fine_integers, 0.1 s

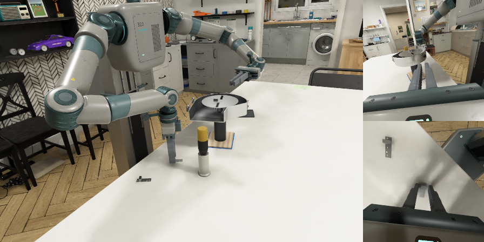R 397 -266 19, 0 0 -100, -54 84 1, 32. L 458 218 201, -17 -97 -15, -98 17 0, 10. Base. Camera 925 -927 563, -52 74 -42, 83 55 -8
39743,-26556,1868,8804,-30126,-69,3156,45808,21825,20073,11833,-14030,10100,1008,0,0,0

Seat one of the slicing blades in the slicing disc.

39732,-26588,1587,8822,-30145,-64,3156,45785,21826,20085,11842,-14033,10113,1008,0,0,4
